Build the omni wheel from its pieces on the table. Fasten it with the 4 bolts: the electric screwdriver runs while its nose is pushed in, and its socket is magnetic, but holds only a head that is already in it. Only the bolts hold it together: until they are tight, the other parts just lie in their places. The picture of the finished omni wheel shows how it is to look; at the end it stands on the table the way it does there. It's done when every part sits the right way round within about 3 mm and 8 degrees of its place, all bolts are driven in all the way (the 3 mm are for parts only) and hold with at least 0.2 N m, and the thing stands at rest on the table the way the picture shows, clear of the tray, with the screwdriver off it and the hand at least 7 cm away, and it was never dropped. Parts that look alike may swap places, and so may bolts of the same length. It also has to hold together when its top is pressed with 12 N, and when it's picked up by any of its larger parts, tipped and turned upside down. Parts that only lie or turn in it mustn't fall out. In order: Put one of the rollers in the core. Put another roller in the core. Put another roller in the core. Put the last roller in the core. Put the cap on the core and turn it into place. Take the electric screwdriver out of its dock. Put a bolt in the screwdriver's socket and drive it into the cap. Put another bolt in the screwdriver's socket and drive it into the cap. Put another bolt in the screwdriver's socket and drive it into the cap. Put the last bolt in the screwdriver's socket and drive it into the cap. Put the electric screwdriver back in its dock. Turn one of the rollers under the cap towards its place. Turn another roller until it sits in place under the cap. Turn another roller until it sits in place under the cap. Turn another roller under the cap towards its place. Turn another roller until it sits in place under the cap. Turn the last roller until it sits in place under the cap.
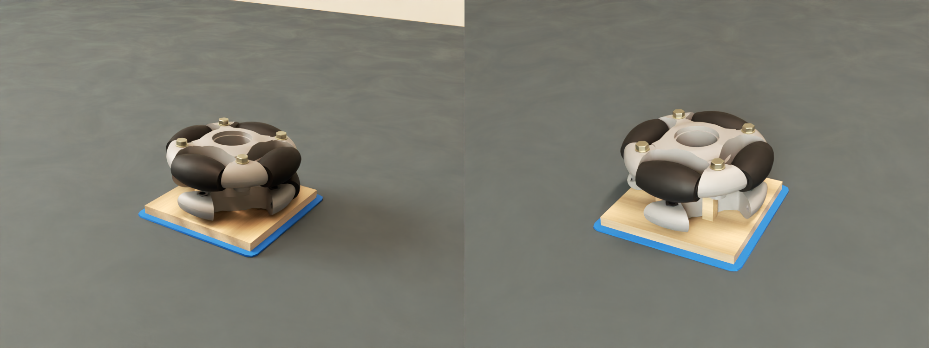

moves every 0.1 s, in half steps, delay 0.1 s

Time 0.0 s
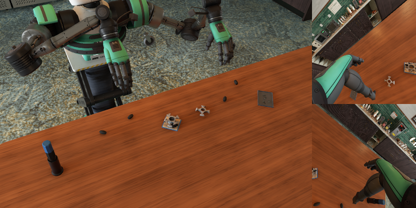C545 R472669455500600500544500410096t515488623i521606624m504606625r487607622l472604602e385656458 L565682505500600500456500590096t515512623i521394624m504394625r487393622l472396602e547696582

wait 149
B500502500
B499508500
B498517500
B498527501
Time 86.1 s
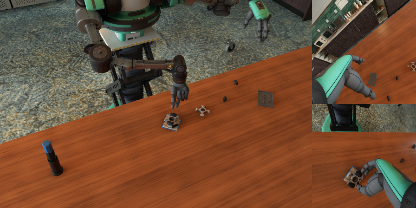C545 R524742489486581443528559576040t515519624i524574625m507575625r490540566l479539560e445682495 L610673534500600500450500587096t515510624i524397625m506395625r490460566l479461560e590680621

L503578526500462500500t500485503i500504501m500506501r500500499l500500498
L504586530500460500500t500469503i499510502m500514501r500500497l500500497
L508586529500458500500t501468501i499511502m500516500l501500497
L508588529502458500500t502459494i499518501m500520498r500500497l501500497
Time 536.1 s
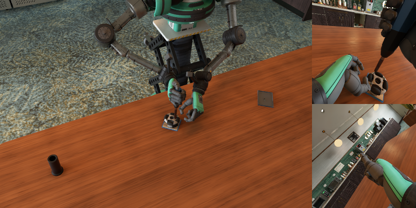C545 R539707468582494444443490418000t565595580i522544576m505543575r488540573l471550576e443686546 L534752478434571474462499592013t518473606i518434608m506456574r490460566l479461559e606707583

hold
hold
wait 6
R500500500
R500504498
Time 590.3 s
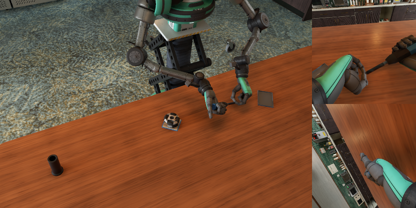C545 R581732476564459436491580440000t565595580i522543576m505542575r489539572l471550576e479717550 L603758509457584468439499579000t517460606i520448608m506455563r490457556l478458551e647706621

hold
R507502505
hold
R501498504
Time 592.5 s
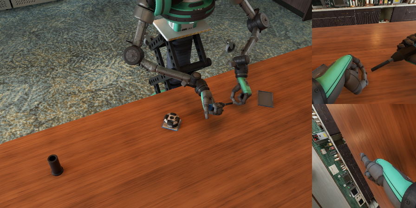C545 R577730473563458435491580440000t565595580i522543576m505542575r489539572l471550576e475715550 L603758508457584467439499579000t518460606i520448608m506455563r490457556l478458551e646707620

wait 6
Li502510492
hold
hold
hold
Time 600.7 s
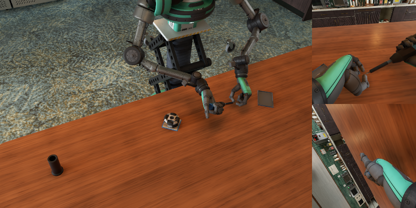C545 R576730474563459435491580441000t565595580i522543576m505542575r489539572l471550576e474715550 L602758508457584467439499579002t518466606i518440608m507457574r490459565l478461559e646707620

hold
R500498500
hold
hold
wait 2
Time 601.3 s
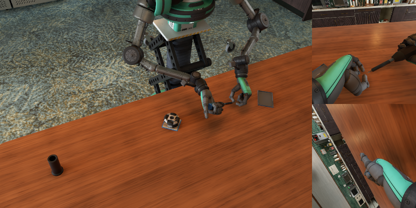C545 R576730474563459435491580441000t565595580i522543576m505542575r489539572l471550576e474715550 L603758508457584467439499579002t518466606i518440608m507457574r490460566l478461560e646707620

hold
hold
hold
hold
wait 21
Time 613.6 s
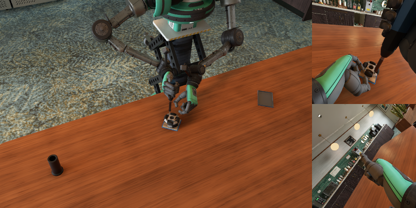C545 R532707479577494436436491423000t565595580i522543576m505542575r489539572l471550576e439681548 L528752491434571474462499592012t517472606i517433608m507456574r490460566l478461560e606714592

hold
hold
hold
hold
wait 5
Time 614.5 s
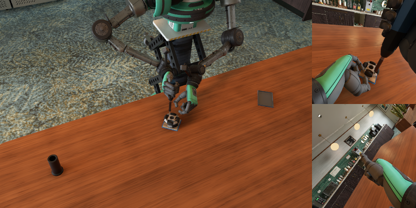C545 R532707479577494436436491423000t565595580i522543576m505542575r489539572l471550576e439681548 L528752491434571474462499592012t517472606i517433608m507456574r490460566l478461560e606714592

hold
hold
hold
hold
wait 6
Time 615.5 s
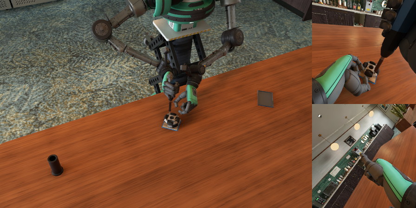C545 R532707479577494436436491423000t565595580i522543576m505542575r489539572l471550576e439681548 L528752491434571474462499592012t517472606i517433608m507456574r490460566l478461560e606714592

hold
hold
hold
hold
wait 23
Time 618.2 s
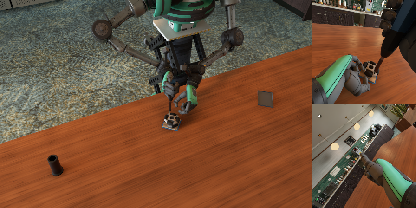C545 R532707479577494436436491423000t565595580i522543576m505542575r489539572l471550576e439681548 L528752491434571474462499592012t517472606i517433608m507456574r490460566l478461560e606714592

hold
hold
hold
hold
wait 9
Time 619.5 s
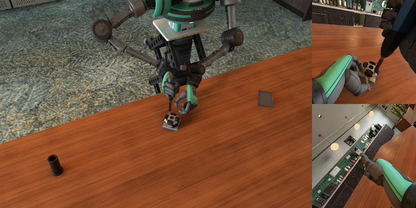C545 R532707479577494436436491423000t565595580i522543576m505542575r489539572l471550576e439681548 L528752491434571474462499592012t517472606i517433608m507456574r490460566l478461560e606714592

hold
hold
hold
hold
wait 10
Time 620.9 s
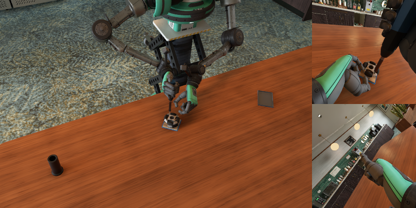C545 R532707479577494436436491423000t565595580i522543576m505542575r489539572l471550576e439681548 L528752491434571474462499592012t517472606i517433608m507456574r490460566l478461560e606714592

hold
hold
hold
hold
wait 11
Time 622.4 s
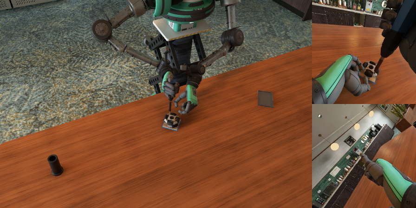C545 R532707479577494436436491423000t565595580i522543576m505542575r489539572l471550576e439681548 L528752491434571474462499592012t517472606i517433608m507456574r490460566l478461560e606714592

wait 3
R500502498
R497506496
R496506497
R496504497
R498504498
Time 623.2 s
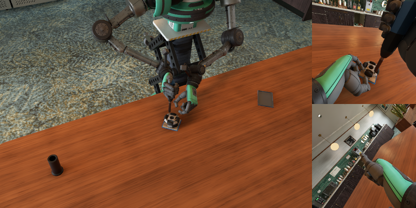C545 R531709478577494437436491423000t565595580i522543576m505542575r489539572l471550576e439681548 L528752491434571474462499592012t517472606i517433608m507456574r490460566l478461560e606714592

R500504500
hold
R500504500
R500504500
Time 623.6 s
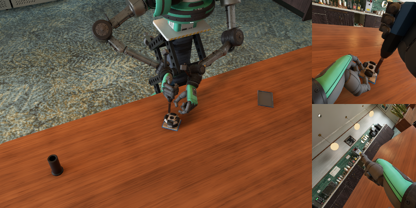C545 R531709478577495436436491423000t565595580i522543575m505542575r489539572l471550576e439682548 L529752491434571474462499592012t517472606i517433608m507456574r490460566l478461560e606714592

hold
L500498500
hold
hold
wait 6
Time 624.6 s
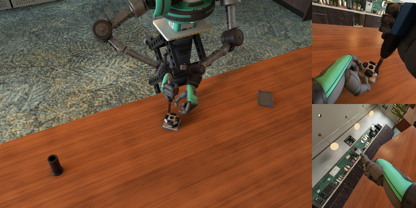C545 R531709478577495436436491423000t565595580i522543575m505542575r489539572l471550576e439682548 L529752491434571474462499592012t517472606i517433608m507456574r490460566l478461560e606714592

hold
hold
hold
hold
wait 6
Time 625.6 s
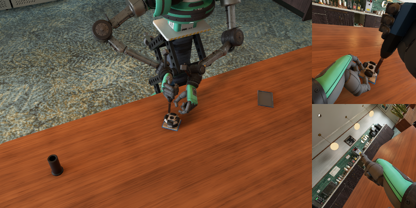C545 R531709478577495436436491423000t565595580i522543575m505542575r489539572l471550576e439682548 L529752491434571474462499592012t517472606i517433608m507456574r490460566l478461560e606714592

hold
hold
hold
hold
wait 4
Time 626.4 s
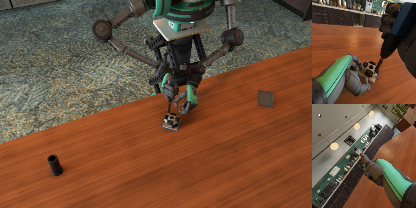C545 R531709478577495436436491423000t565595580i522543575m505542575r489539572l471550576e439682548 L529752491434571474462499592012t517472606i517433608m507456574r490460566l478461560e606714592

hold
hold
hold
hold
hold
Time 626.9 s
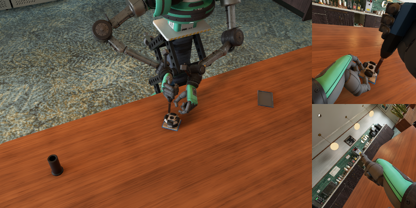C545 R531709478577495436436491423000t565595580i522543575m505542575r489539572l471550576e439682548 L529752491434571474462499592012t517472606i517433608m507456574r490460566l478461560e606714592

hold
hold
hold
hold
hold
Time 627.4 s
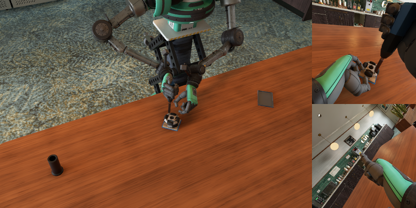C545 R531709478577495436436491423000t565595580i522543575m505542575r489539572l471550576e439682548 L529752491434571474462499592012t517472606i517433608m507456574r490460566l478461560e606714592

hold
hold
hold
hold
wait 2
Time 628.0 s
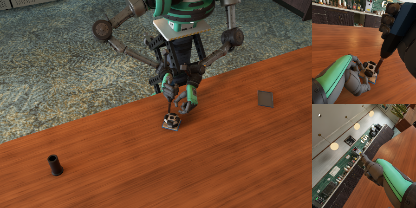C545 R531709478577495436436491423000t565595580i522543575m505542575r489539572l471550576e439682548 L529752491434571474462499592012t517472606i517433608m507456574r490460566l478461560e606714592

R500498502
R500496502
R501496504
R501496504
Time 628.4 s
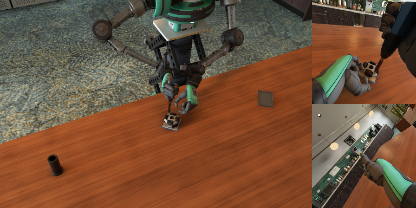C545 R531709479577495436436491423000t565595580i522543575m505542575r489539572l471550576e439681548 L528752491434571474462499592012t517472606i517433608m507456574r490460566l478461560e606714592

R501498504
R502500502
R502504500
R502504500
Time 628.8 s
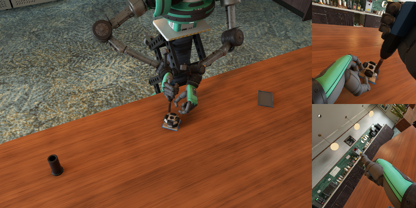C545 R532709479577494436436491423000t565595580i522543575m505542575r489539572l471550576e439682548 L528752491434571474462499592012t517472606i517433608m507456574r490460566l478461560e606714592

hold
hold
hold
hold
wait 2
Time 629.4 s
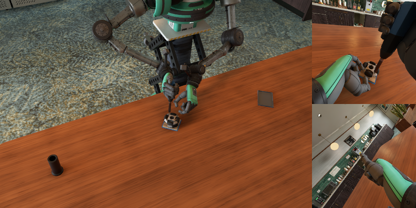C545 R532709479577495436436491423000t565595580i522543575m505542575r489539572l471550576e439682548 L529752491434571474462499592012t517472606i517433608m507456574r490460566l478461560e606714592

hold
hold
hold
hold
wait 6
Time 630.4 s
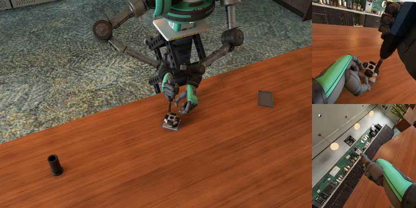C545 R532709479577495436436491423000t565595580i522543575m505542575r489539572l471550576e439682548 L529752491434571474462499592012t517472606i517433608m507456574r490460566l478461560e606714592

hold
hold
hold
hold
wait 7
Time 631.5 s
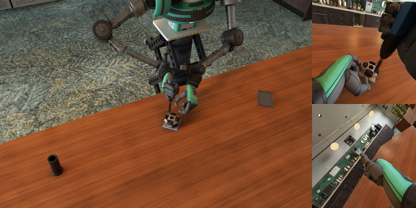C545 R532709479577495436436491423000t565595580i522543575m505542575r489539572l471550576e439682548 L529752491434571474462499592012t517472606i517433608m507456574r490460566l478461560e606714592

hold
hold
hold
hold
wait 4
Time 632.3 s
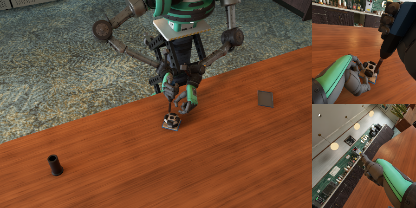C545 R532709479577495436436491423000t565595580i522543575m505542575r489539572l471550576e439682548 L529752491434571474462499592012t517472606i517433608m507456574r490460566l478461560e606714592

hold
hold
hold
hold
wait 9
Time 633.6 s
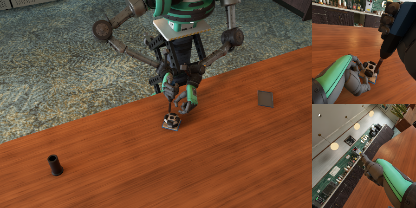C545 R532709479577495436436491423000t565595580i522543575m505542575r489539572l471550576e439682548 L529752491434571474462499592012t517472606i517433608m507456574r490460566l478461560e606714592

hold
R498500500
R498496500
R498496500
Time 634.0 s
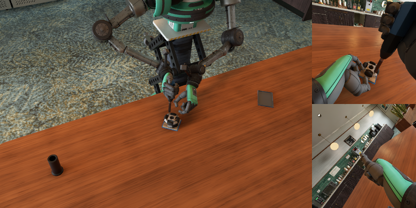C545 R531709479577495436436491423000t565595580i522543575m505542575r489539572l471550576e439682548 L529752491434571474462499592012t517472606i517433608m507456574r490460566l478461560e606714592

R498496500
hold
R500500500
R500502500
R502504500
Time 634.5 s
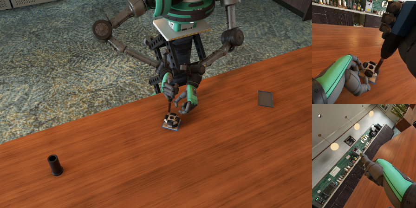C545 R531709479577494436436491423000t565595580i522543575m505542575r489539572l471550576e439682549 L528752491434571474462499592012t517472606i517433608m507456574r490460566l478461560e606714592

R502504500
hold
hold
hold
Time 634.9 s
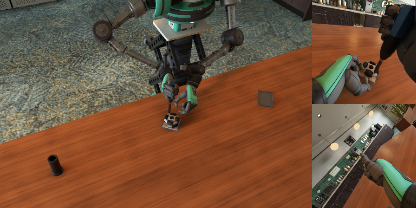C545 R531710479577494436436491423000t565595580i522543575m505542575r489539572l471550576e439682549 L528752491434571474462499592012t517472606i517433608m507456574r490460566l478461560e606714592

hold
hold
hold
hold
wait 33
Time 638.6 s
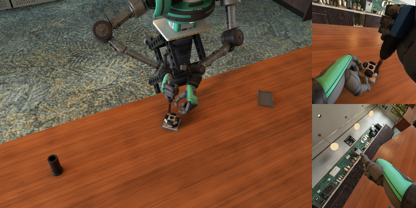C545 R531710479577494436436491423000t565595580i522543575m505542575r489539572l471550576e439682549 L528752491434571474462499592012t517472606i517433608m507456574r490460566l478461560e606714592

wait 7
R500498502
R500500502
R498502502
R500506500
R502506500
R502506500
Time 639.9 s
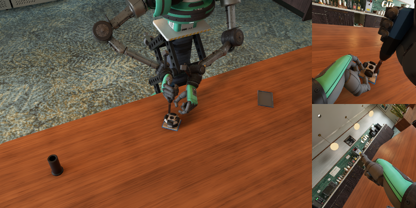C545 R531711479577494437436491423000t565595580i522543575m505542575r489539572l471550576e440683549 L528752491434571474462499592012t517472606i517433608m507456574r490460566l478461560e606714592

R502506500
R502508500
R502508498
R500508498
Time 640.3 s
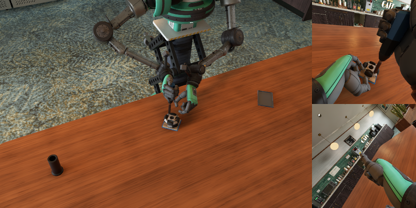C545 R532712479577495436436491423000t565595580i522543575m505542575r489539572l471550576e440684549 L529752491434571474462499592012t517472606i517433608m507456574r490460566l478461560e606714592

R500508500
hold
hold
hold
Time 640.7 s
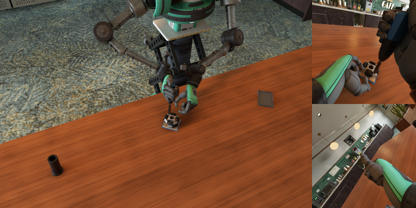C545 R532712478577496436436491423000t565595580i522543575m505542575r489539572l471550576e440684549 L529752491434571474462499592012t517472606i517433608m507456574r490460566l478461560e606714592

hold
hold
R500506500
hold
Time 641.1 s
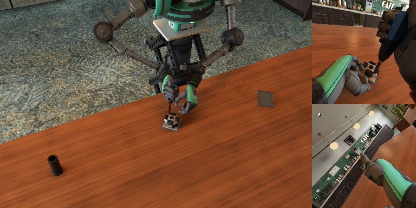C545 R532712478577496436436491423000t565595580i522543575m505542575r489539572l471550576e440684549 L528752491434571474462499592012t517472606i517433608m507456574r490460566l478461560e606714592

R500506500
R500508498
hold
hold
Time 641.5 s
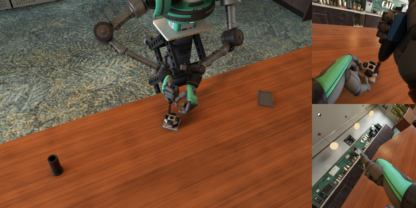C545 R532712478577496436436491423000t565595580i522543575m505542575r489539572l471550576e440684549 L529752491434571474462499592012t517472606i517433608m507456574r490460566l478461560e606714592

R500506502
hold
hold
hold
